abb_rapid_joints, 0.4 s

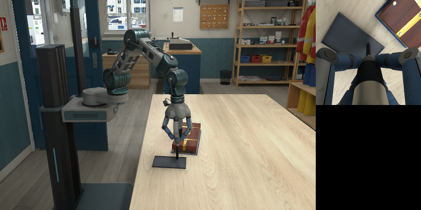R joints 31 14 33 96 0 49 -31, 510 -387 882, 3 -4 -100, 97 -23 4, 23, tips 0 -26 155, 28 0 156, 0 16 156, -14 0 156. Torso joints 578. Base. Camera 430 -1495 1374, -1 95 -30, 100 1 -1
MoveAbsJ [30.6,13.9,32.6,95.5,0.4,49.1,-31.1], vmax, fine, tool0;
g_MoveTo 23.0;
Set_thumb [0.0,-25.9,155.1];
Set_index [28.0,0.0,155.7];
Set_middle [0.0,16.1,156.0];
Set_ring [-14.4,0.0,156.0];
Set_torso [578.3];
Set_base [0.0,0.0,0.0];

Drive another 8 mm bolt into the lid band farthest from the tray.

MoveAbsJ [27.9,16.2,33.2,94.8,1.9,49.0,-14.9], vmax, fine, tool0;
g_MoveTo 8.4;
Set_thumb [-1.0,0.1,141.1];
Set_index [-13.0,-8.0,127.7];
Set_middle [-6.0,-13.9,136.0];
Set_ring [22.5,-10.0,127.0];
